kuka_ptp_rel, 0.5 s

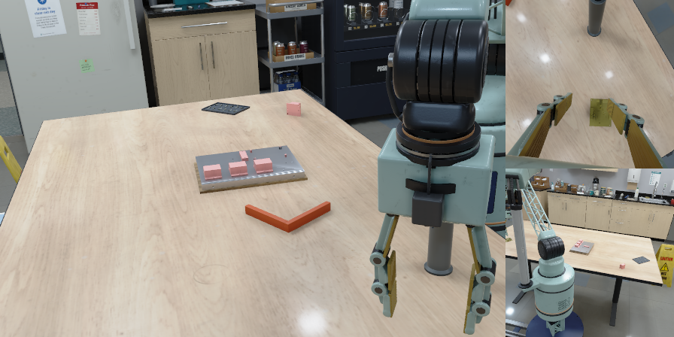R joints -1 47 82 0 59 0, 883 10 87, -12 0 -99, -1 100 0, 91. Torso joints 5. Base. Camera 1527 86 550, -83 -42 -38, -43 90 -6

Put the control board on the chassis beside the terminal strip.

PTP_REL {A1 -2.58, A2 1.57, A3 -0.15, A4 0.02, A5 -7.15, A6 -1.88}
